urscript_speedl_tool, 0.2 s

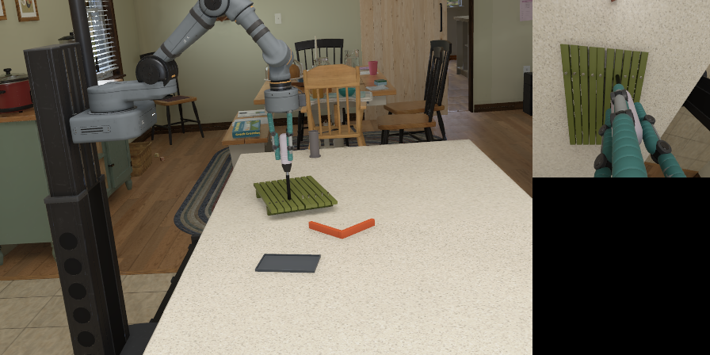R 22 449 1843, 0 100 0, -51 0 -86, 33. Base. Camera 631, -2 27 96, 100 8 0

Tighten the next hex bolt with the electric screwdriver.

speedl(in_tool([0.000, 0.000, 0.008, 0.00, 0.00, 0.00]), a=5)
rq_move(255)
set_base([0.000, 0.000, 0.00])
